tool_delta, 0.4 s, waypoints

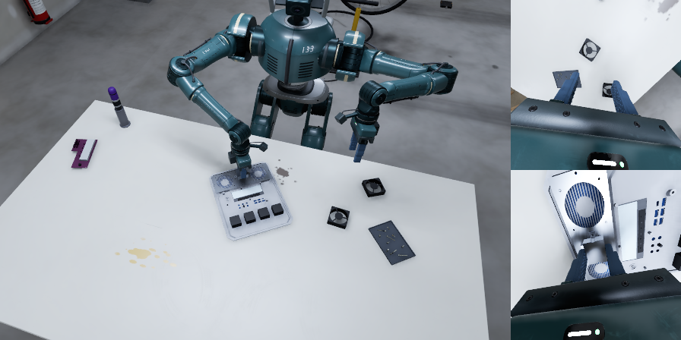R -52 1083 852, 0 100 0, 32 -1 -95, 33. L 325 868 761, -7 97 -23, 0 23 97, 58. Base. Camera 1136, 0 78 62, 100 0 0

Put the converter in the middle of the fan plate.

R499499508500500500486 L500499500 B499500500
